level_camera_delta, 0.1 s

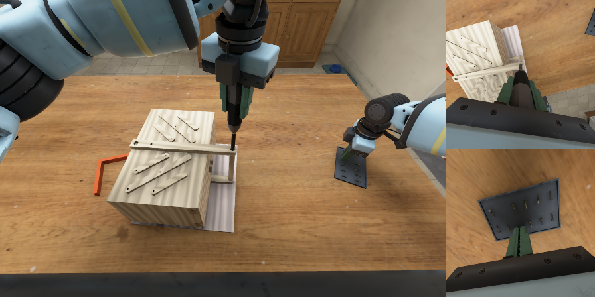R 421 521 380, 0 100 0, -43 0 -91, 2. L 24 239 294, 0 100 1, 86 0 -51, 29. Base. Camera 549, 0 78 62, 100 0 0

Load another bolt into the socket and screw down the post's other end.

R500495501500500500498 L500507500500500500471
